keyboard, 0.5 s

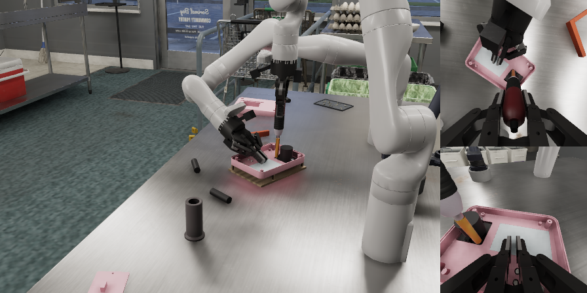R 122 531 1184, 66 52 -53, -63 0 -78, 8. L 182 388 1219, -1 100 2, 20 -1 98, 29. Camera 579, 0 39 92, 100 0 0

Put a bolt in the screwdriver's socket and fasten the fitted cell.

L> f2 s1 x29
